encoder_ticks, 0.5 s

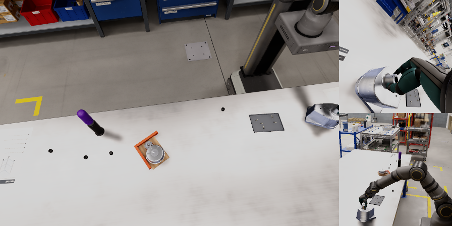R joints -6 33 -15 96 -28 21 47, 579 -106 115, -4 -7 -100, 87 -50 0, 12, tips 14 23 104, 12 58 105, 5 38 53. Torso joints 505. Base. Camera 881 -871 870, -46 2 -89, 12 99 -4
1985,2423,1872,3144,1726,2292,2585,12,14,23,104,12,58,105,5,38,53,505,0,0,2048

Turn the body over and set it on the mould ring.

2539,2392,2347,3221,1981,2175,2204,0,13,38,100,15,42,101,5,38,52,505,0,0,2048
